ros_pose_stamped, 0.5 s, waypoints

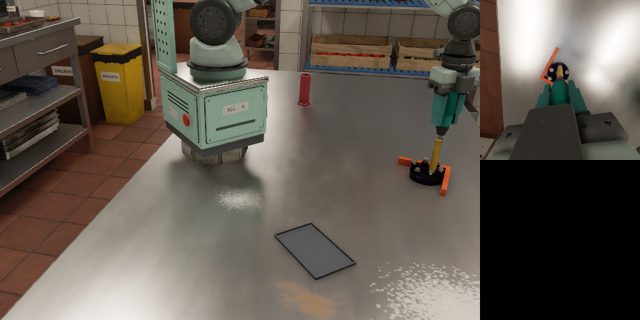R 367 -467 940, 0 0 -100, -95 32 0, 33. Camera -540 -1012 1318, 47 76 -46, 85 -53 0
pose: {position: {x: 0.3668, y: -0.4666, z: 0.9399}, orientation: {x: -0.584, y: 0.812, z: 0.000, w: 0.001}}
gripper: {position: 0.0329}

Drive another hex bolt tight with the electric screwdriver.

pose: {position: {x: 0.3641, y: -0.4665, z: 0.9336}, orientation: {x: -0.584, y: 0.812, z: 0.000, w: 0.001}}
gripper: {position: 0.0229}
